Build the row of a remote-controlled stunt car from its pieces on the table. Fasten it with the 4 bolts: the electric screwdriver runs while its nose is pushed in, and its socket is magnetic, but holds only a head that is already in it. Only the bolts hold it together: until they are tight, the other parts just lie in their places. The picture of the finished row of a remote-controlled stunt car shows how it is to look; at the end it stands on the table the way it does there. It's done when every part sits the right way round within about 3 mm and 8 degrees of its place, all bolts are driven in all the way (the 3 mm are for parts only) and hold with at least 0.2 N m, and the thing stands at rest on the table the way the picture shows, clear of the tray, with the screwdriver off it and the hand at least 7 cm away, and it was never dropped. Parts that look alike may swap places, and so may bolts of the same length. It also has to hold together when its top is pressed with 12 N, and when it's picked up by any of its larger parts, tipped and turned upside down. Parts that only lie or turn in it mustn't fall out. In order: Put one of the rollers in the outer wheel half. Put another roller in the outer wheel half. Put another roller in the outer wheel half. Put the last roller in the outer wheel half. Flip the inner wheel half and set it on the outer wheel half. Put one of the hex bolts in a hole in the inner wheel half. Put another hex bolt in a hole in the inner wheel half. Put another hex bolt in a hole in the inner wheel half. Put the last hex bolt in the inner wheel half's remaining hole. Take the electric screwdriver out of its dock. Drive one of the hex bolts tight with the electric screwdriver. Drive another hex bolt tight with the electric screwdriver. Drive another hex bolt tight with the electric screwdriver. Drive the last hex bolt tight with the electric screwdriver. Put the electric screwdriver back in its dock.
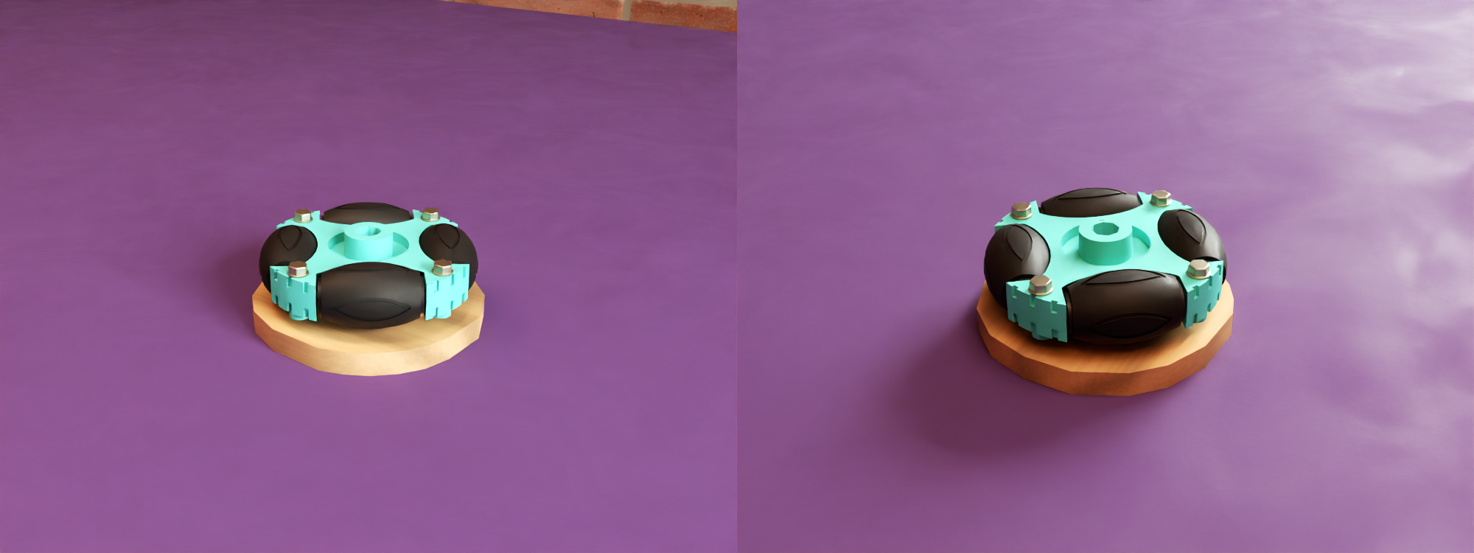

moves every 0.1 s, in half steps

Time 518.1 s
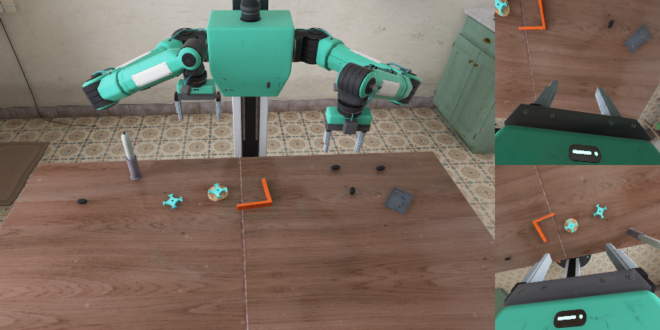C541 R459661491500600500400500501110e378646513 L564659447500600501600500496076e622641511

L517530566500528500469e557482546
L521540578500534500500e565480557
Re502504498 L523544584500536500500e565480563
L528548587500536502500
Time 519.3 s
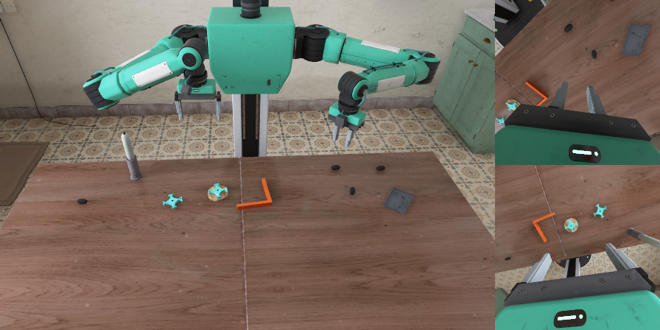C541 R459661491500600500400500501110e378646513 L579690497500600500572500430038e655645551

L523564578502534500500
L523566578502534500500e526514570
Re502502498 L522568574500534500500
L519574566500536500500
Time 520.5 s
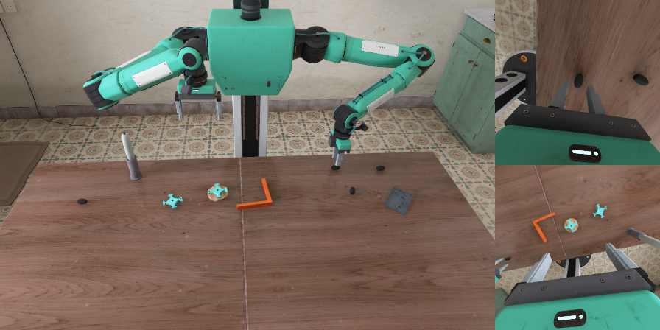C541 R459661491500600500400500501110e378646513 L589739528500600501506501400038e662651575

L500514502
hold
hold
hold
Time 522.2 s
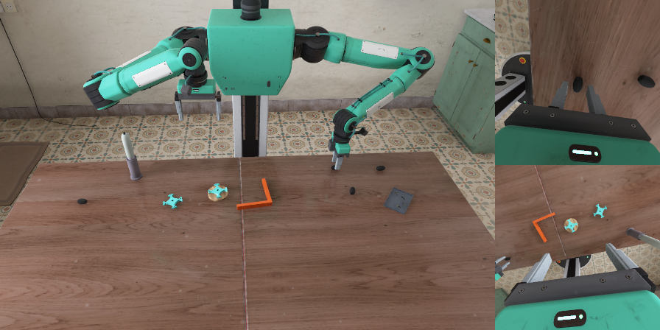C541 R459661491500600500400500501110e378646513 L589743528500600500505500400038e661652574

L502516500500498500500
L500514502
L498510502
L498506502
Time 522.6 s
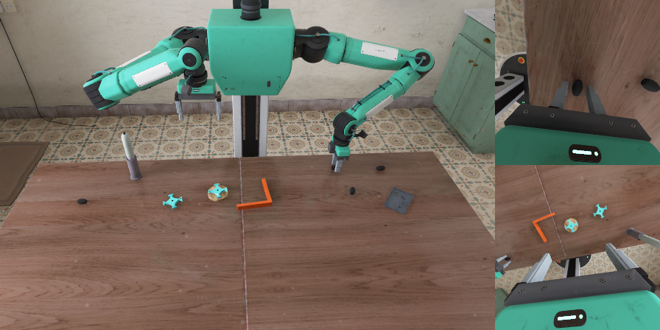C541 R459661491500600500400500501110e378646513 L589746528500600501506501400038e661653573

L498504500
hold
hold
L500498502500500498472
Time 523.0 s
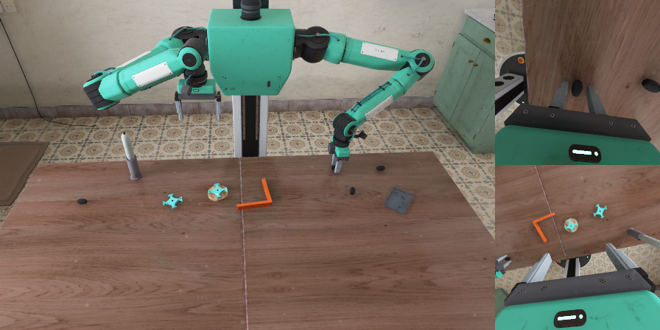C541 R459661491500600500400500501110e378646513 L589746527500600501506501400036e661654573

hold
hold
hold
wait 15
L498494502
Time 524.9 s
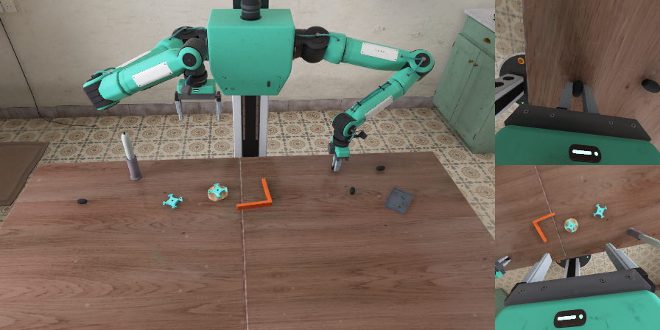C541 R459661491500600500400500501110e378646513 L589746527501600501506501400020e661654573

L498480502
L496464500502504500500
L486458498506510497500
L469460491508514495500
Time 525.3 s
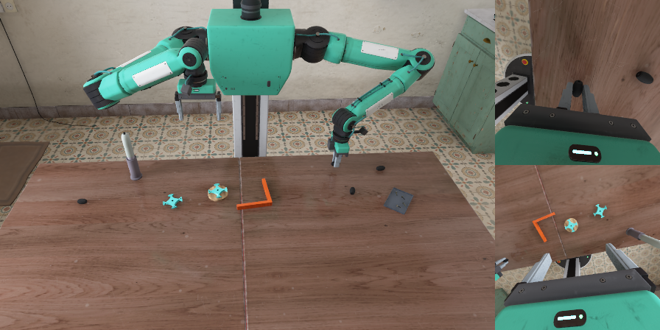C541 R459661492500600500400500501110e378646513 L587740527502600503501503400020e661653573

L442462482509516495500
L421466475511516495500
L409470474512514497500
L402474473510514497500e438540380
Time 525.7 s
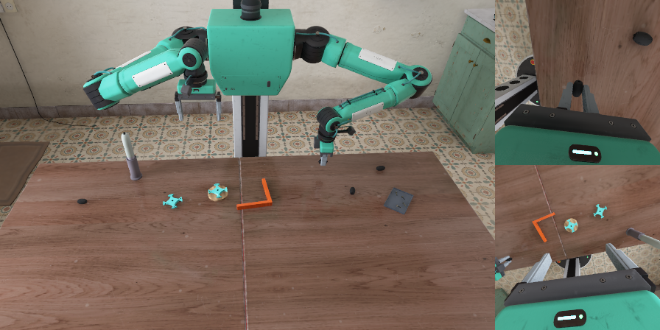C541 R459661491500600500400500501110e378646513 L571733522505599510490511401020e654661554

L402480473508514497500
L402484469506512497500
L404486466506510499500
L404486466508510499500
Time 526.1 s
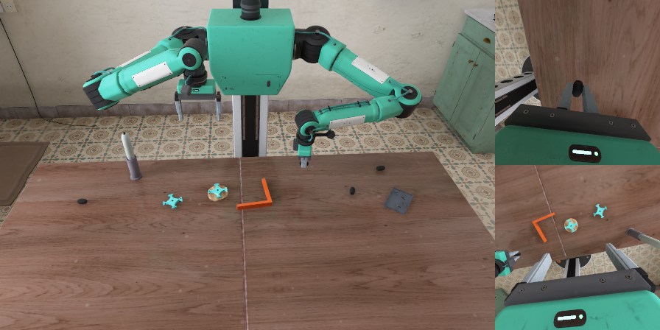C541 R459661491500600500400500501110e378646513 L551730515508599515482516403020e638668531

L404488468508510499500
L402492473506510499500e404516418
Re498496500 L402494471506510499500
L402494469506510499500
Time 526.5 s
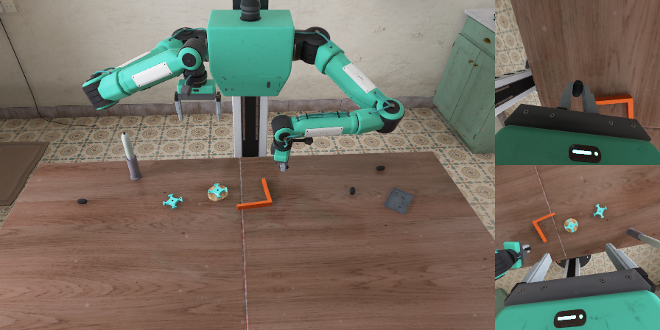C541 R459661491500600500400500501110e378646513 L530729508511597520475522406020e619672514

L400494469506510499500
L400496471506510499500
L400498473506510499500
L403498475506508499500
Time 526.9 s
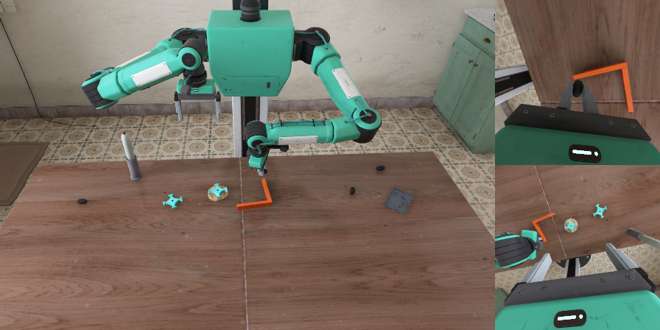C541 R459661491500600500400500501110e378645513 L509728501513596524469527409020e597674503

L405500476506510499500e396498471
L407500474506510501500
L406502470506510501500
L408506468508512501500
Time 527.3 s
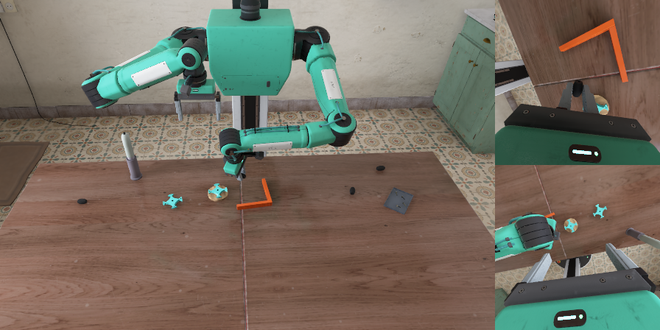C541 R459661491500600500400500501110e378645513 L489729496516594529462533413020e575674498

L408508470508512501500
L411512474510514501500
L419520475510516501500
L431530475512516501500
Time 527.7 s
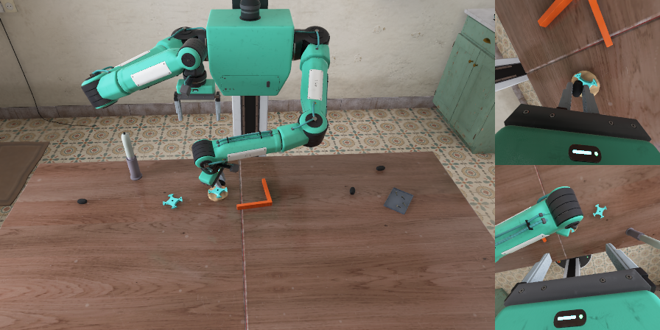C541 R459661491500600500400500501110e378645513 L471732489519592535454540421020e552674498

L454540483510514501500
L477542492508510503500
L494536497504506502500
L500524498
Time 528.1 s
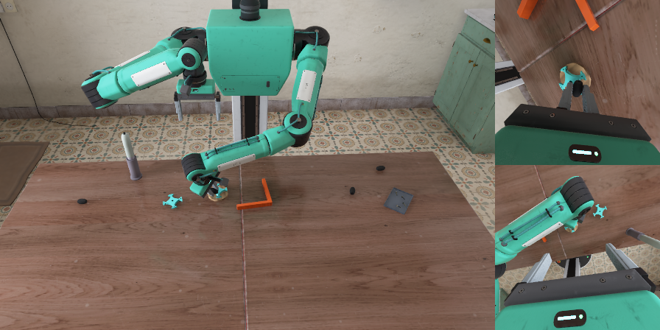C541 R459661491500600500400500501110e378645513 L466740487521590539449544427020e540677502

L500510500
hold
hold
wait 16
L500500502
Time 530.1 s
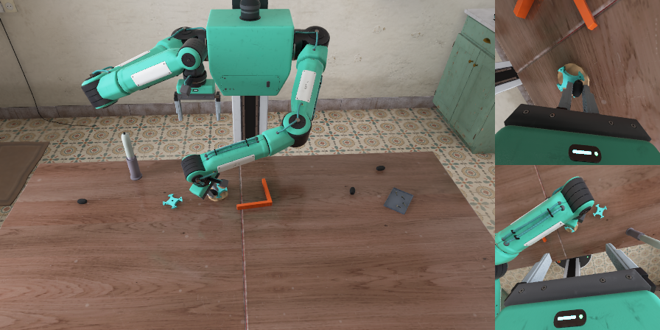C541 R459661491500600500400500501110e378645513 L465741487521590539449544426020e539678502

L500502502
L500504504
L500502502
L500502502
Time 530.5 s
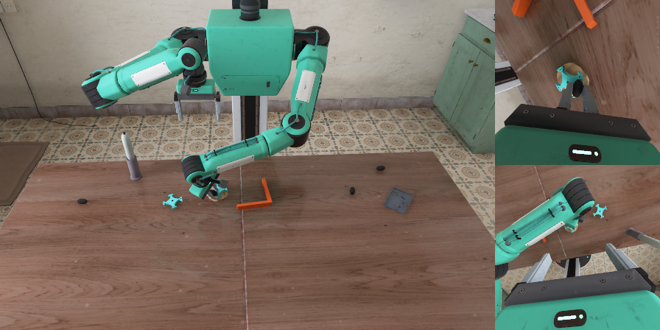C541 R459661491500600500400500501110e378645513 L465742487521590539449544426020e538678502

hold
L502502502
hold
Le496494498
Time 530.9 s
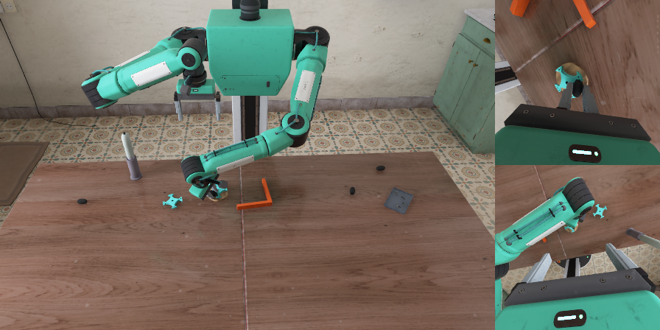C541 R459661491500600500400500501110e378645513 L465743487521590539449544426020e538678502

L502500504
hold
L502502502
L502502502
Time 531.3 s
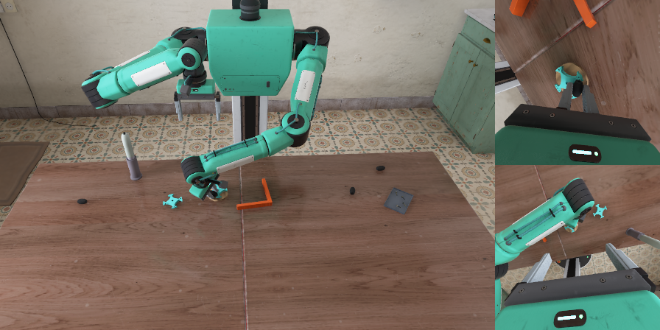C541 R459661491500600500400500501110e378645513 L465743488521590539449544426020e538678502

L502504502
hold
hold
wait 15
L502500502500500500514
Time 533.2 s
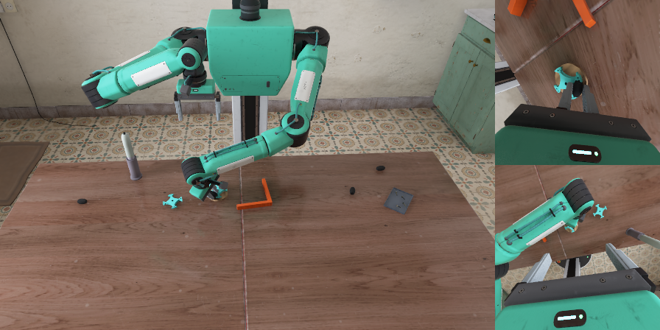C541 R459661491500600500400500501110e378645513 L465744488521590539449544426020e538678502

L502500502500500500511
hold
hold
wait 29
L502496502
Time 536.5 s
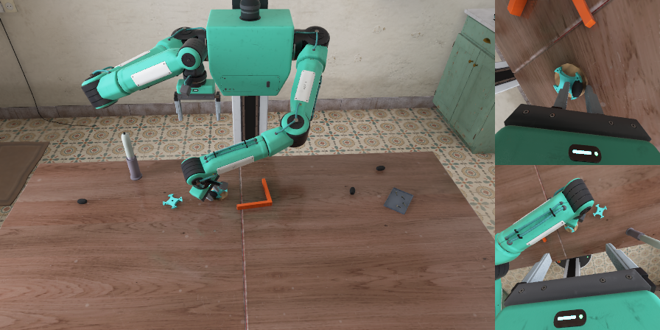C541 R459661491500600500400500501110e378645513 L465744487521590539449544427031e538678502

L500486498
L497476494
L502468496496496500500
L512464499492492499500
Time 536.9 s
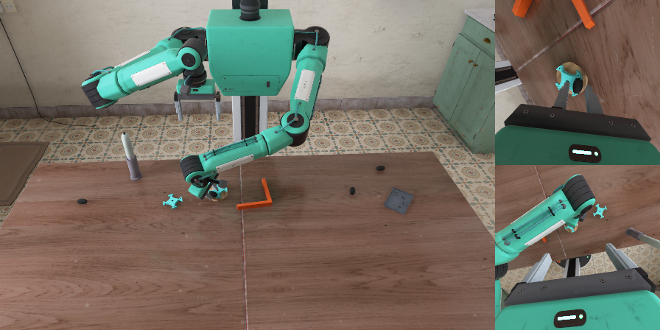C541 R459661491500600500400500501110e378645513 L465740487521590538449544426031e538676502

L534464502490488499500
L555466510490486499507
L580470515490486499500e599492483
L593472522490486499500
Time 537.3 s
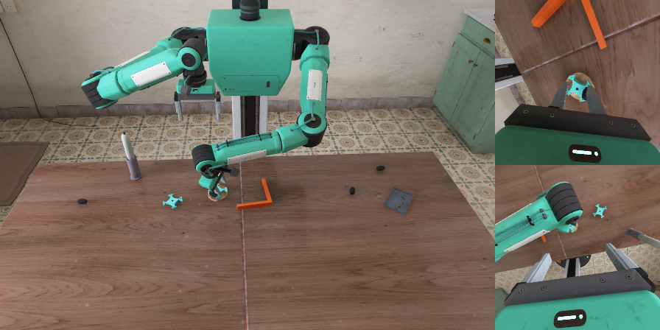C541 R459661491500600500400500501110e378645513 L475733488518593533457538418038e554675498

L601476523492488499500
L601482521494488501500
L599486521494490501500
L599488523494490499500
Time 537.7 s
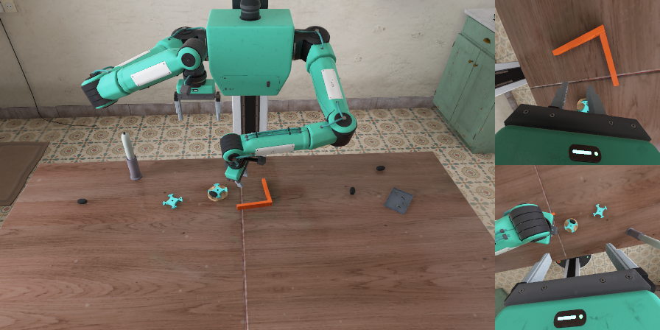C541 R459661491500600500400500501110e378645513 L496729492515595528464532412038e578674498

L595492524494492499500e597490519
L595496524494492501500
L595496524496492500500
L599498525496490498500
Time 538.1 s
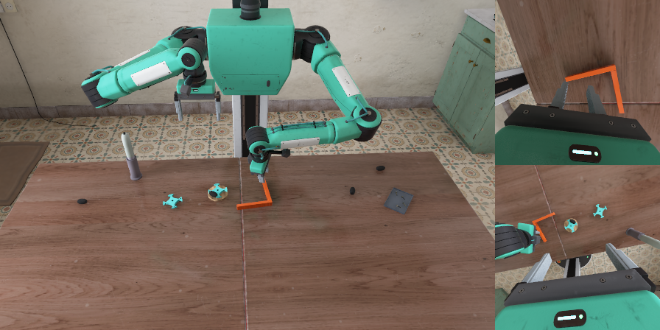C541 R459661491500600500400500501110e378645513 L515728497513596525469528409038e599672504

L600498527496490498500
L600498529496492500500
L598494529494494501500
L596492530494492501500
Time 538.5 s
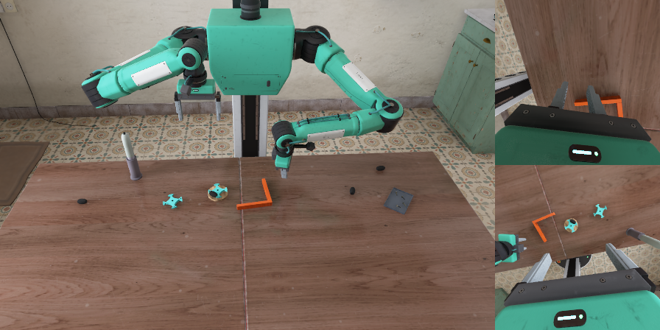C541 R459661491500600500400500501110e378645513 L536728502512597522475524406038e620670515

L595494526496492500500e585474561
L599496523496492500500
L599496525496492498500
L600498529496492500500
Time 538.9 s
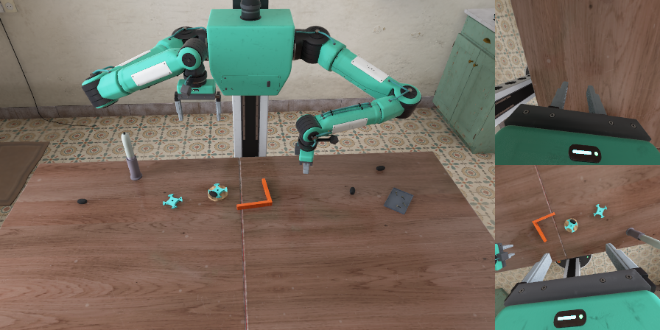C541 R459661491500600500400500501110e378645513 L557727507510598519481520404038e638665530

L598502529496492500500
L598506527494492501500
L597508525494492501500
L591508524494492501500
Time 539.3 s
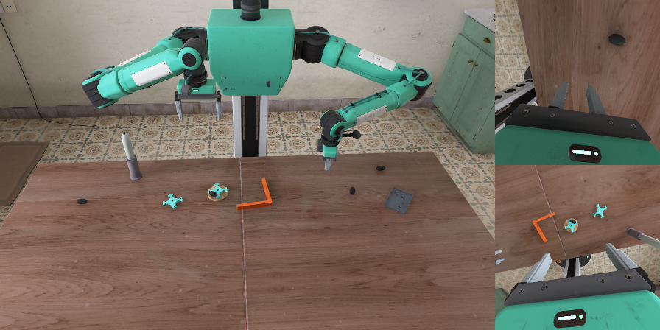C541 R459661491500600500400500501110e378645513 L578728513508598515486516402038e653659550

L591506526496492500500
L596504528496492500500
L597504525494490501500
L601506523494490501500
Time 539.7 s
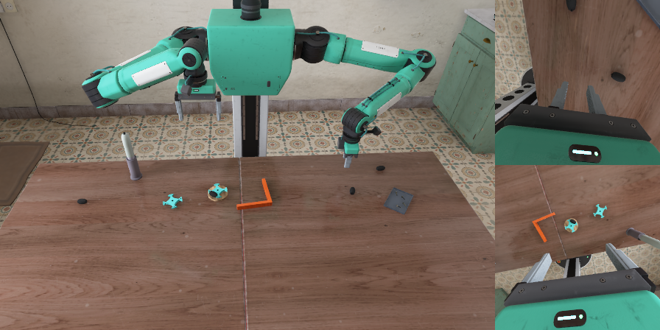C541 R459661491500600500400500501110e378645513 L598730518506599513493513401038e661650571

L597506523494490501500
L597508523492490501500
L597512525492488501500
L597516525492486503500
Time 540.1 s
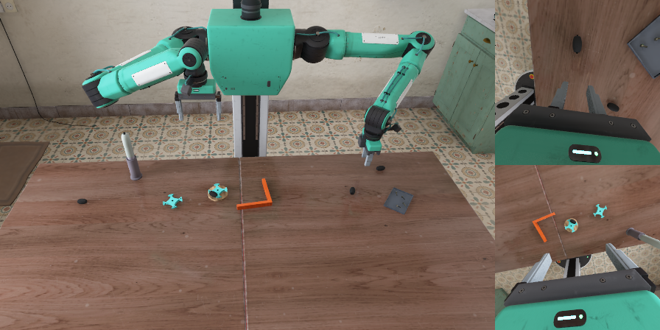C541 R459661491500600500400500501110e378645513 L619732523504600508500508400038e663641590

L587522523492484503500
L576528518490484503500e497480547
L552532514490486503500
L527532511492488503500
